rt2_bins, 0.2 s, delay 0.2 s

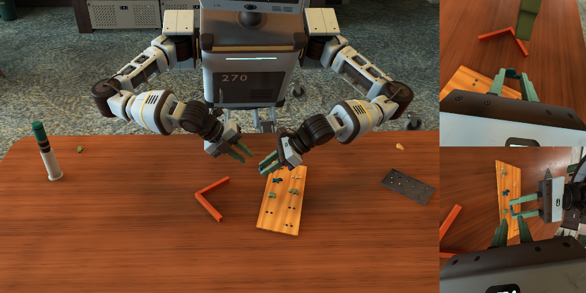R 481 -37 151, 0 71 -70, -1 70 71, 22. L 480 26 100, 0 -71 -70, -100 2 -3, 32. Base. Camera 1355 -129 893, -78 1 -63, 2 100 0

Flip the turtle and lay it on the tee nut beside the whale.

0 128 128 128 128 128 128 205 128 128 128 128 128 128 200 128 127 128
